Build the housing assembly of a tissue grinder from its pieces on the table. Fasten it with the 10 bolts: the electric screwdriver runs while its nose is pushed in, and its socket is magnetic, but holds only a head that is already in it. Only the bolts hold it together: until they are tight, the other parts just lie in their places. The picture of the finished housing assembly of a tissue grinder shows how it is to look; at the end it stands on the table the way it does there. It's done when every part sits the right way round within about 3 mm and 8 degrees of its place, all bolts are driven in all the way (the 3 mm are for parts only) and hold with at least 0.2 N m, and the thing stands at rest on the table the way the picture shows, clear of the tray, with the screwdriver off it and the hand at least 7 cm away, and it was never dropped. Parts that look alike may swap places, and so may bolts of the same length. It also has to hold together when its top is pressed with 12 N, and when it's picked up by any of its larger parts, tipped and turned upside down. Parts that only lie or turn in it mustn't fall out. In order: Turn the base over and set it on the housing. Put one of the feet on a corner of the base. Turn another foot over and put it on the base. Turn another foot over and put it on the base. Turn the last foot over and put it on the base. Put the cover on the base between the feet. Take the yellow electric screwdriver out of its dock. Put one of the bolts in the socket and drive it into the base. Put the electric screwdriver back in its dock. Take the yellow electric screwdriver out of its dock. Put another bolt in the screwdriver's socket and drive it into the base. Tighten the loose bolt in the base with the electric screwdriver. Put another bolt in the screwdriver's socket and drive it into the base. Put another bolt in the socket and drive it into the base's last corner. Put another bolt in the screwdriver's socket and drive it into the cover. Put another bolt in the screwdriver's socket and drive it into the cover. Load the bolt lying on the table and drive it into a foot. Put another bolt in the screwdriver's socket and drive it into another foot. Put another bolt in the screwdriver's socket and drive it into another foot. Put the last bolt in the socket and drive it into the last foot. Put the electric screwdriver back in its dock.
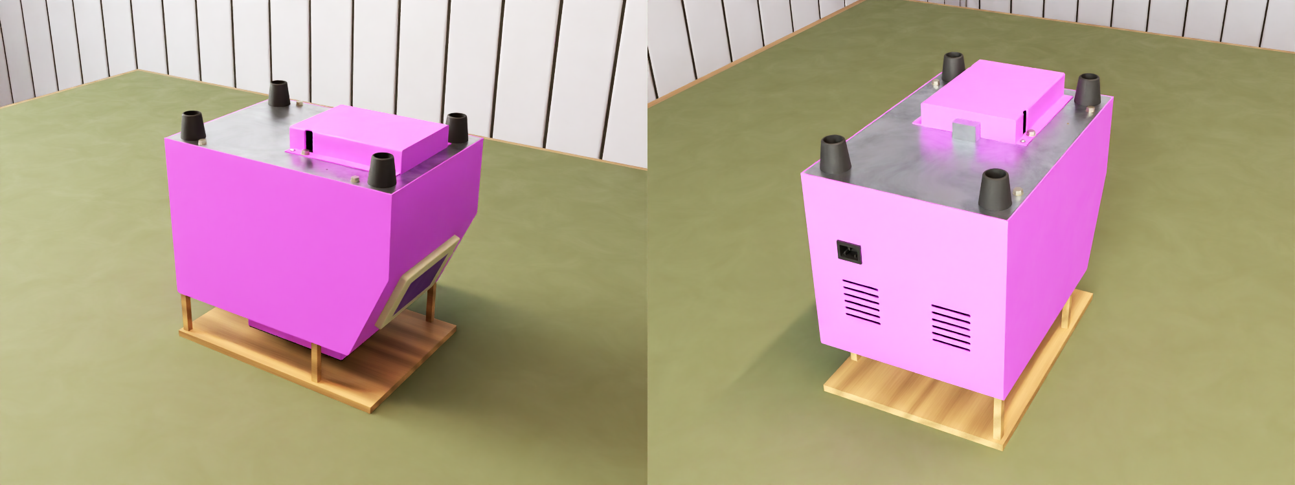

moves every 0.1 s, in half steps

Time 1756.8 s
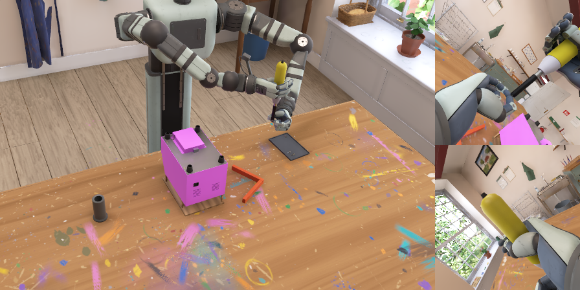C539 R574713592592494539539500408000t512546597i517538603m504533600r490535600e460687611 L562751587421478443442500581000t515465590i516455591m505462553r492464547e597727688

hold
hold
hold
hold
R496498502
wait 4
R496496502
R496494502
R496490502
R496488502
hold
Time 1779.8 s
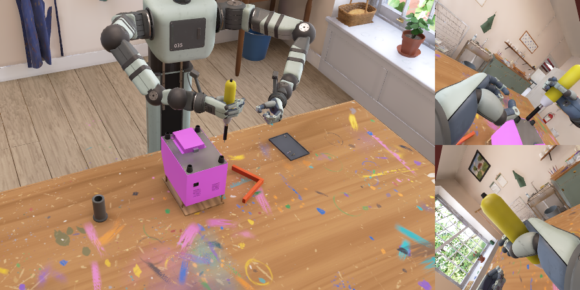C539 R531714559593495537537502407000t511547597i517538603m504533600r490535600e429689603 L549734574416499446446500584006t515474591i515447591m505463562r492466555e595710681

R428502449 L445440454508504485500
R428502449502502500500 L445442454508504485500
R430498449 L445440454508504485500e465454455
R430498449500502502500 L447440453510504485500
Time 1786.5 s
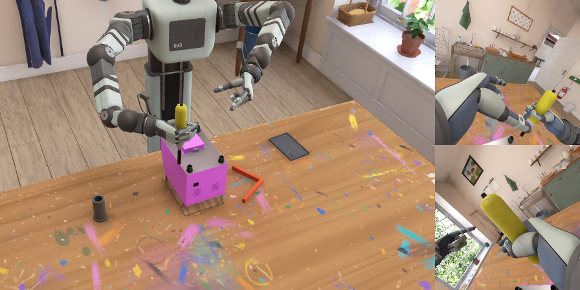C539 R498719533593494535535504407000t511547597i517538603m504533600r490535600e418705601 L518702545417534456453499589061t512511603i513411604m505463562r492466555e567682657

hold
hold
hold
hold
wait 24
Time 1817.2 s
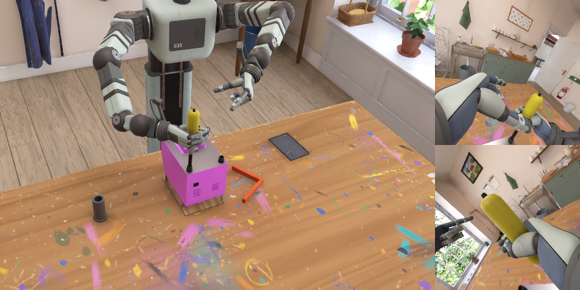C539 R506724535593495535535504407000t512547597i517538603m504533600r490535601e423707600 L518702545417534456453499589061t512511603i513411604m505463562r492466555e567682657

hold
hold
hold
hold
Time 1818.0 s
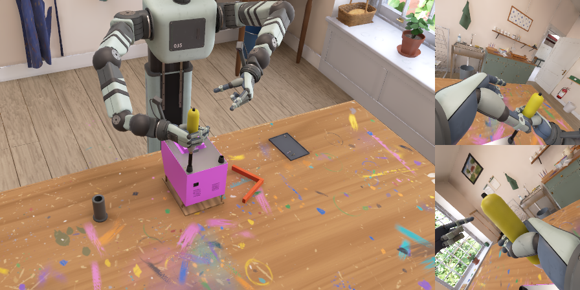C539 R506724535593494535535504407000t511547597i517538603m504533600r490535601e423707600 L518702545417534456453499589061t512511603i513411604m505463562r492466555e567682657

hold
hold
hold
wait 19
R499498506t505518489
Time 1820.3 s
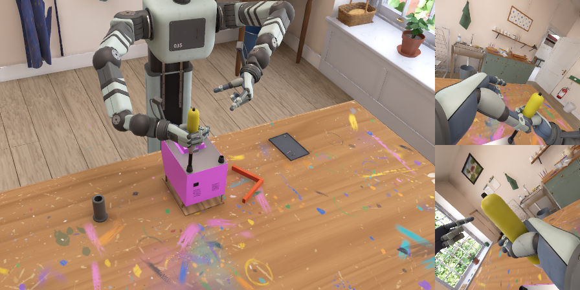C539 R506724535593494535535504407000t511546597i517538603m504533600r490535601e423707600 L518702545417534456453499589061t512511603i513411604m505463562r492466555e567682657

R498500504
R500502504
R502504504
R502504502
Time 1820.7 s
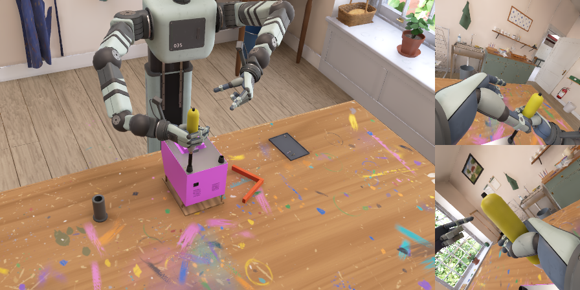C539 R506724535593494535535503407000t512546597i517538603m504533600r490535601e423708600 L518702545417534456453500589061t512511603i513411604m505463562r492466555e567682657

R502506500
R502504500
Rr501499499
R499502506
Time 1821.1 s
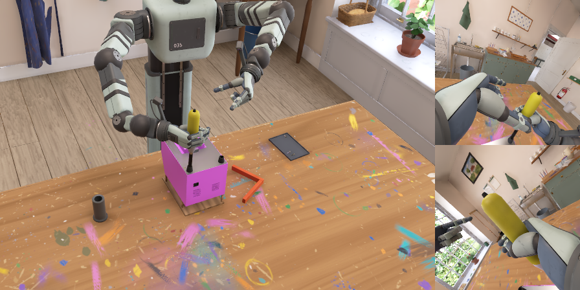C539 R507724535593495535535504407000t512546597i517538603m504533600r490534600e424708600 L518702545417534456453499589061t512511603i513411604m505463562r492466555e567682657

hold
R497504506
R499504508
R499502508
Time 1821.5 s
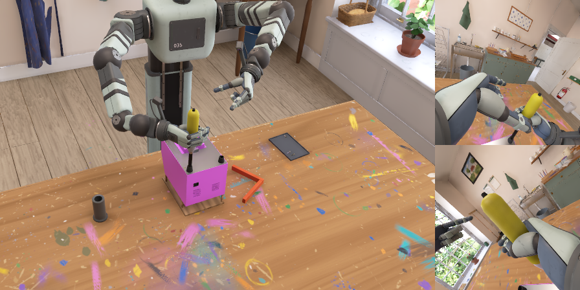C539 R506724536594495535535504406000t512547597i517538603m504533600r490535600e423708600 L518702545417534456453499589061t512511603i513411604m505463562r492466555e567682657

Rt506518489
R500502502
hold
R502502502
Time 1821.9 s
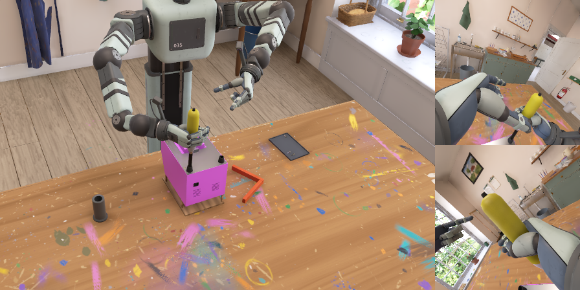C539 R506724535593495535535504407000t512547597i517538603m504533600r490535600e423708600 L518702545417534456453499589061t512511603i513411604m505463562r492466555e567682657

R502502500r500499500
R502502500
hold
R501504506
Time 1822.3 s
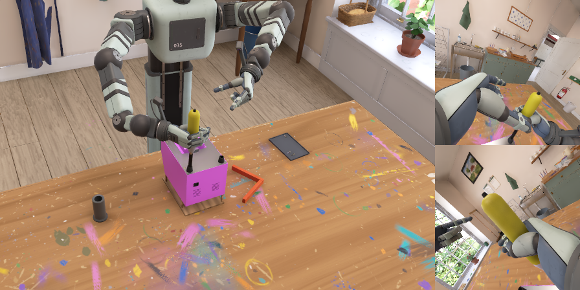C539 R507724535593495535535504407000t512547597i517538603m504533600r490535601e424708600 L518702545417534456453499589061t512511603i513411604m505463562r492466555e567682657

R499502508
R497502508
hold
R499502508
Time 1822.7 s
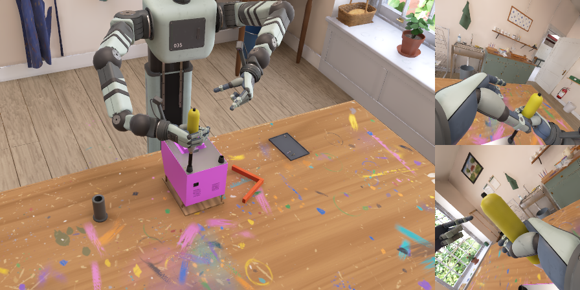C539 R506724536594495535535504406000t512547597i517538603m504533600r490535601e423707600 L518702545417534456453499589061t512511603i513411604m505463562r492466555e567682657

R501502506
hold
R502502502
R502502500
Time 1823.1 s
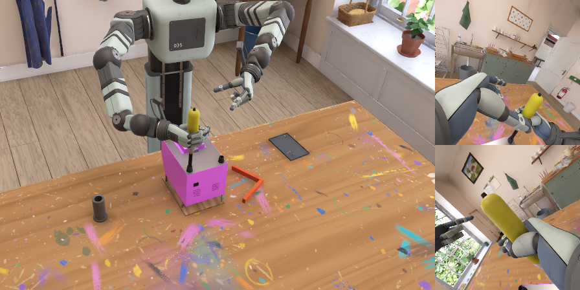C539 R506724536593495535535503407000t512547597i517538603m504533600r490535601e423707600 L518702545417534456453499589061t512511603i513411604m505463562r492466555e567682657

R502502500
hold
hold
R497504506
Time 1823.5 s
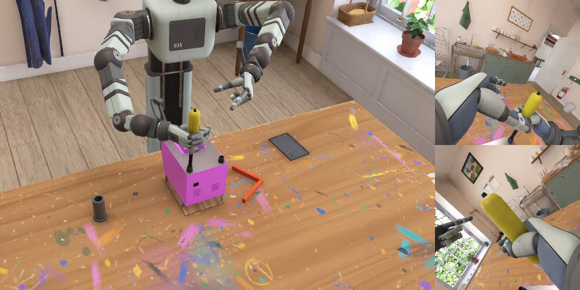C539 R507724535594495535535504407000t512547597i517538603m504533600r490535601e424708600 L518702545417534456453499589061t512511603i513411604m505463562r492466555e567682657

hold
hold
hold
hold
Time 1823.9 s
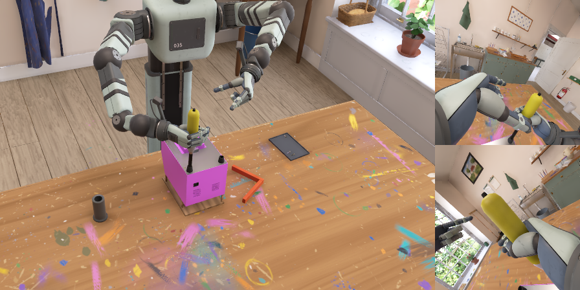C539 R506724535594495535535504406000t512547597i517538603m504533600r490535601e423708600 L518702545417534456453499589061t512511603i513411604m505463562r492466555e567682657

Re496516500
hold
hold
hold
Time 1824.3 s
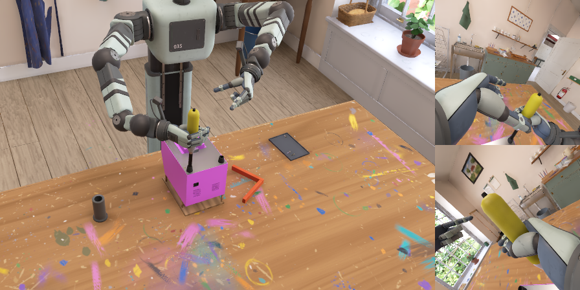C539 R506724535593495535535504407000t512547597i517538603m504533600r490535601e422708600 L518702545417534456453500589061t512511603i513411604m505463562r492466555e567683657

hold
hold
hold
hold
hold
hold
hold
Rt506518488
hold
hold
hold
Rt506518489
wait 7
R498502504500500500500
R499502506498500500500
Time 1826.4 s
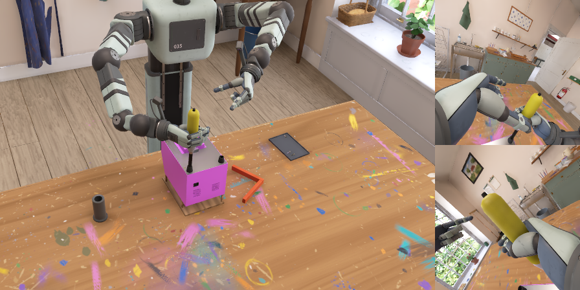C539 R506724535594495535535503406000t512547597i517538603m504533600r490535601e422708600 L518702545417534456453499589061t512511603i513411604m505463562r492466555e567683657

R499502510496500498500
R497500512496500496500r500499500
R495500511496500496500i498485492
hold
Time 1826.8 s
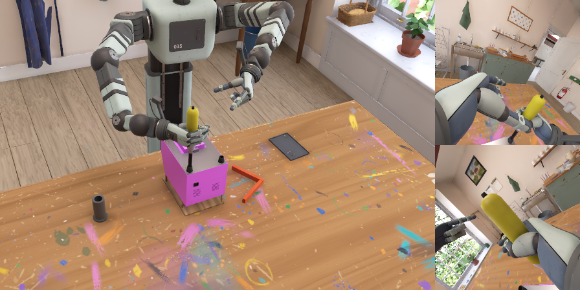C539 R506724537593495535535499406000t512547597i518538603m504533600r489536601e421708600 L518702545417534456454499589061t512511603i513411604m505463562r492466555e567683657

R497502506498500498500
R499504506i498484491
Rr501498499
R500504504
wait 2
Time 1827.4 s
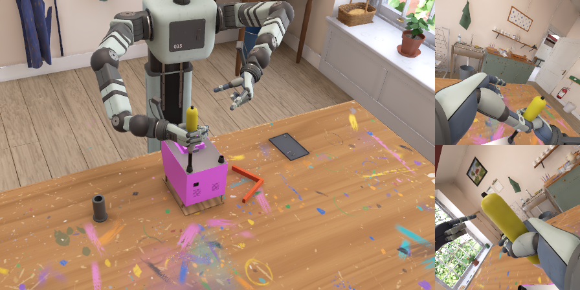C539 R505724537593495535535498406000t512547597i517538603m504533600r490535601e421709600 L518702545417534456453499589061t512511603i513411604m505463562r492466555e567683657

hold
hold
hold
hold
hold
Ri498485492
hold
hold
Ri498484491
hold
hold
Rr501498498
Ri498485492
hold
hold
Ri498484491r500500501
hold
hold
Rr501498499
hold
Ri498485492
hold
hold
Ri498484491r500499499
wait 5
Rr499500500
hold
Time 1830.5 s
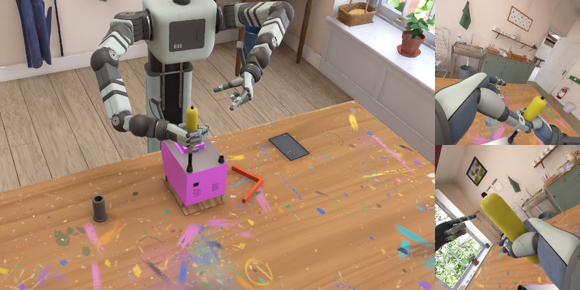C539 R505724537593495535535499406000t512547597i517538603m504533600r490536601e421708600 L518702545417534456453499589061t512511603i513411604m505463562r492466555e567683657

hold
Ri498485492r501499500
hold
hold
Ri498484491
hold
hold
hold
Ri498485492
hold
hold
hold
Ri498484491
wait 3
Ri498485492
hold
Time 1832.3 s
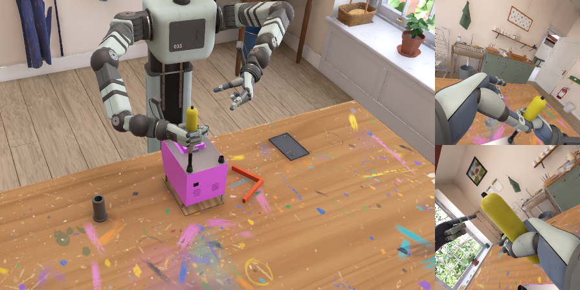C539 R505724537593495535535499406000t512547597i517538603m504533601r490536601e421708600 L518702545417534456453499589061t512511603i513411604m505463562r492466555e567683657

hold
hold
hold
hold
hold
Ri498484491
Rt507518489
hold
hold
Ri498485492
hold
hold
hold
hold
hold
hold
hold
hold
hold
hold
hold
hold
hold
Ri498484491
hold
hold
hold
Ri498485492
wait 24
Rt505517490i498483491r500498498
hold
R500500504t505517489i498483490r500498499
R500498504r500499500
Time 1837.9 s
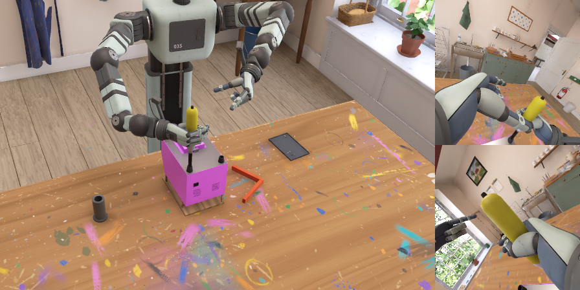C539 R505724537593495535535499406000t512547597i517538603m504533601r490535600e421708600 L518702545417534456453499589061t512511603i513411604m505463562r492466555e567683657

R500496502
hold
R500496504
hold
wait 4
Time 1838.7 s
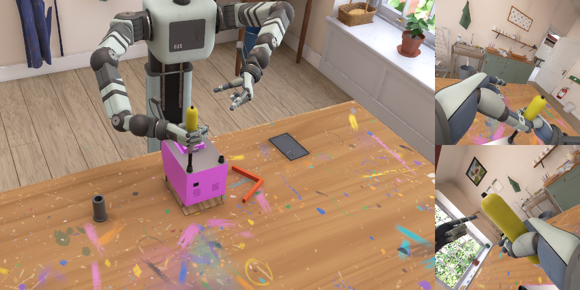C539 R505724537593494535535499406000t511547597i517537603m504533600r490535600e420708600 L518702545417534456453499589061t512511603i513411604m505463562r492466555e567683657

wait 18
Rr501498499
hold
hold
Rr500499500
hold
hold
hold
Rr501498499
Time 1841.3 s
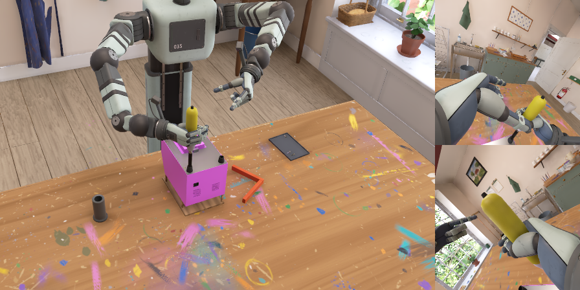C539 R505724537593494535535499406000t511547597i517537603m504533600r491535601e420708600 L518702545417534456453499589061t512511603i513411604m505463562r492466555e567683657

hold
hold
Rr500499499
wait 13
Rt506517490
Rr500500501
hold
Rr500499500
Rr501497498
hold
hold
Rr499500500
hold
hold
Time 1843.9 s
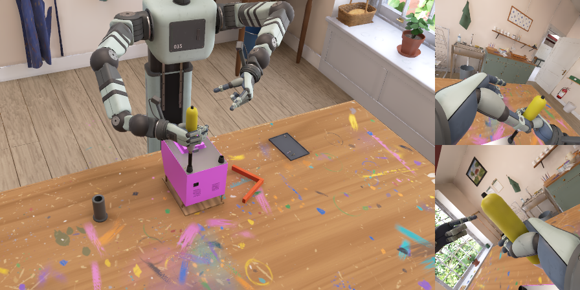C539 R505724537593494535535499406000t511547597i517537603m504533600r490536600e420708600 L518702545417534456453499589061t512511603i513411604m505463562r492466555e567683657

Rr501498500
hold
Rr501498499
hold
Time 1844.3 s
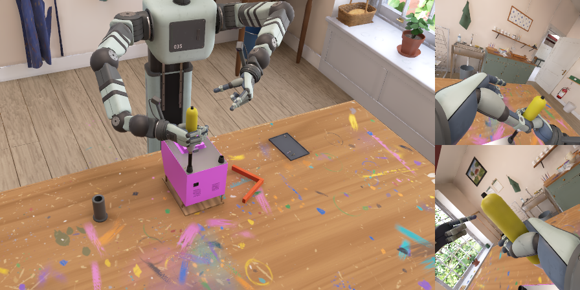C539 R505724537593494535535499406000t511547597i517537603m504533600r490535601e420708600 L518702545417534456453499589061t512511603i513411604m505463562r492466555e567683657

Ri498485492
hold
hold
Ri498484491
hold
hold
hold
hold
hold
Rr500499500
Ri498484491
hold
Rr501498499
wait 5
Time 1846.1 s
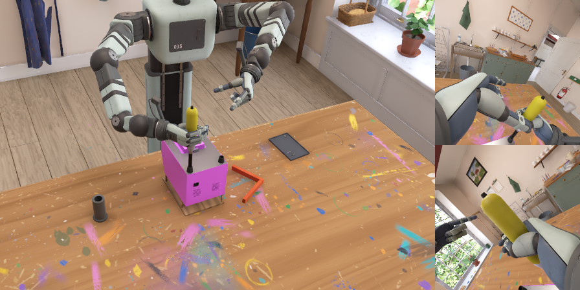C539 R505724537593494535535499406000t512547597i518538603m504533601r491536601e420708600 L518702545417534456453499589061t512511603i513411604m505463562r492466555e567683657

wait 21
Rt507516490
hold
hold
hold
hold
Rt505517490
R501494506
hold
R500494504
R500494504
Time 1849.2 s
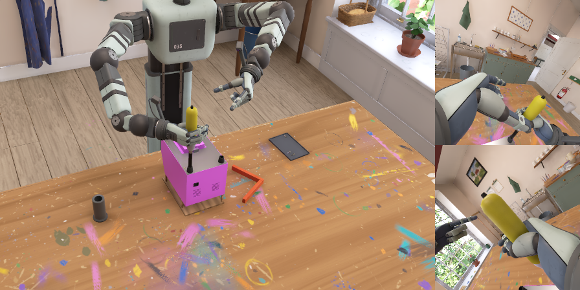C539 R505724537593494535535499406000t512547597i518538603m504533601r491536601e420708600 L518702545417534456453499589061t512511603i513411604m505463562r492466555e567683657

hold
R499494506
hold
R499496506
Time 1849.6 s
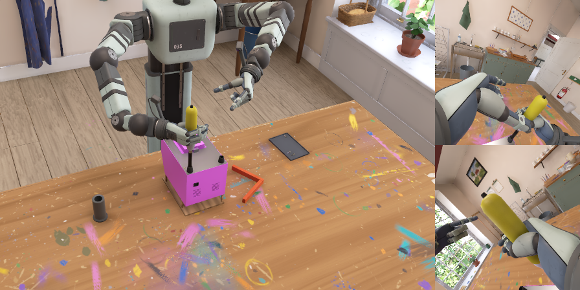C539 R505723537593494535535499406000t512547597i517538603m504533601r491536601e420708600 L518702545417534456453499589061t512511603i513411604m505463562r492466555e567683657

hold
R498496504
hold
hold
